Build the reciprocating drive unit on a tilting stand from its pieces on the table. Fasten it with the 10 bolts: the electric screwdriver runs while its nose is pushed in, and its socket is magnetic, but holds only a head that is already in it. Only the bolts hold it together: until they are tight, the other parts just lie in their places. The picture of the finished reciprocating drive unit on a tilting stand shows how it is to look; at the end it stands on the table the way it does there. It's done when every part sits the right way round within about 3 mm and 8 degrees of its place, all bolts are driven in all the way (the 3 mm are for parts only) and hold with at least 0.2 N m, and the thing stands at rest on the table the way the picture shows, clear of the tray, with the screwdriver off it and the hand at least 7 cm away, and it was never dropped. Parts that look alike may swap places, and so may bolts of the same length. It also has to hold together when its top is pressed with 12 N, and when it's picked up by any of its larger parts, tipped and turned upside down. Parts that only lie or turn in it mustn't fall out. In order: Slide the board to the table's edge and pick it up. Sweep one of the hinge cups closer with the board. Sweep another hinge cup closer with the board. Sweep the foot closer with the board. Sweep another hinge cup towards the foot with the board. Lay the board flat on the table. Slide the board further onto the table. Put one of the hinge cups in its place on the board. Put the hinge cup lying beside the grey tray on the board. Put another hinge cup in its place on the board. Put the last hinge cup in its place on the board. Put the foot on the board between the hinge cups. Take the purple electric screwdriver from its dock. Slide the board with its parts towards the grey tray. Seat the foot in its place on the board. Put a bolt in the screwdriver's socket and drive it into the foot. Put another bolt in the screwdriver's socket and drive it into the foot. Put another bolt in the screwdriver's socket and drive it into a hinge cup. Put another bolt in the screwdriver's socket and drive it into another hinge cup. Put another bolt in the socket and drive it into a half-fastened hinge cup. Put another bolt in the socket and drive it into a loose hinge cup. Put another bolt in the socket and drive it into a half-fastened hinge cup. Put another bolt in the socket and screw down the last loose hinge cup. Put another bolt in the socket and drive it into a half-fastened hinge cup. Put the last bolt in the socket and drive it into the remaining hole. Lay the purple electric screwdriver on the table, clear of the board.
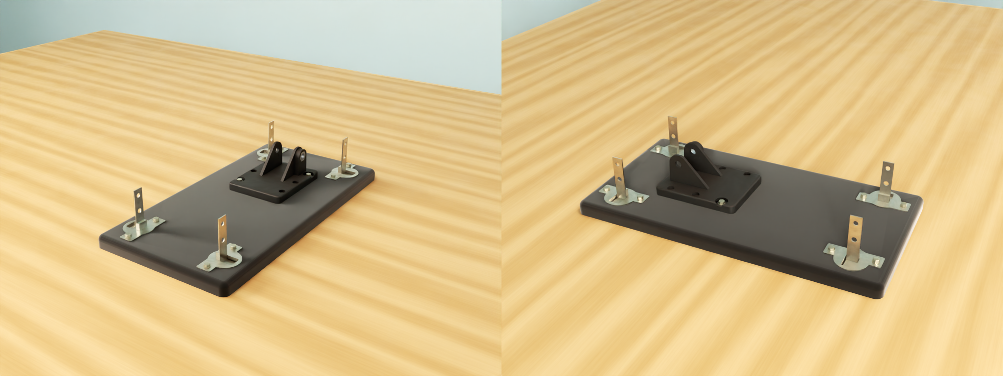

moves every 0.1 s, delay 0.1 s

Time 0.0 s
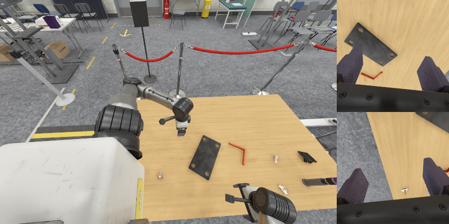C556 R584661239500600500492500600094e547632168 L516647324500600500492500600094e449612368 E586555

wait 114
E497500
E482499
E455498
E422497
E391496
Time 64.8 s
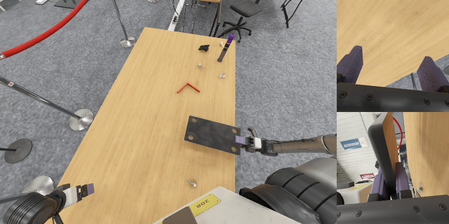C567 R594663278403500526500600500013e654583260 L407645217500600500408500460094e388611138 E476566

hold
hold
hold
hold
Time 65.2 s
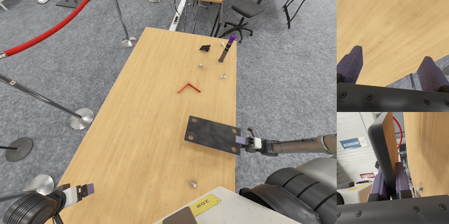C567 R595663278404500527500600500013e654583259 L407645218500600500408500460094e387611140 E476566

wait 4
R500499500
E491494
E468476
E436452
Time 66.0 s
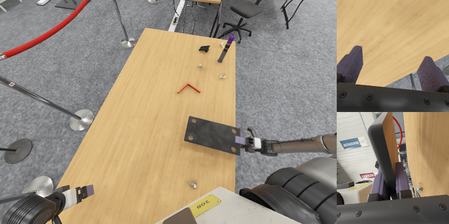C566 R595663278404500526500600500013e654583260 L407645217500600500408500460094e388611139 E475565

E408431
E396423
E405429
E434451
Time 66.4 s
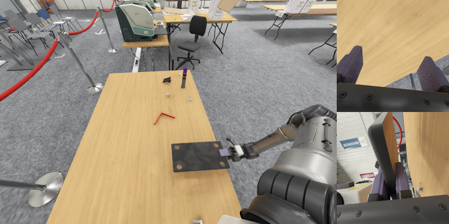C552 R574666303400500493500600500013e636587306 L417649183500600500427500432094e425614103 E454549

hold
hold
hold
hold
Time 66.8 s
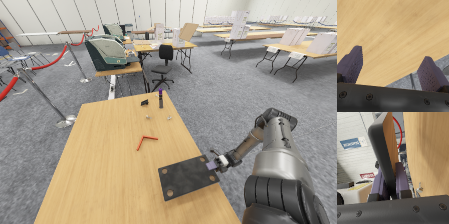C542 R558667319404500471500600500013e618588336 L432650167500600500444500417094e458615091 E444542

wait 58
R499499501
R495497503500500501500
R488494506502501501500
R480489510503501501500
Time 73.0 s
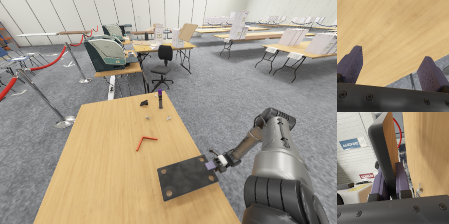C542 R556667320404501471501600501013e617587337 L433650167500600500445500417094e459615091 E444542

R473486513504501500500
R467484515505501499500
R462484516505502499500
R460485517505502500500
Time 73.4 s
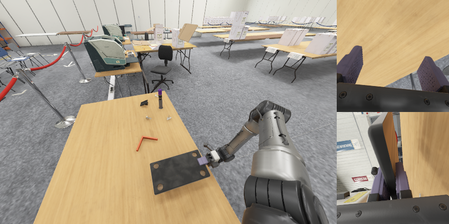C542 R541661327404508474506599510013e610580343 L433650167500600500445500417094e459615090 E444542

R461487517505502500500
R462487518505503500500
R463487519505503500500
R463487520505503500500
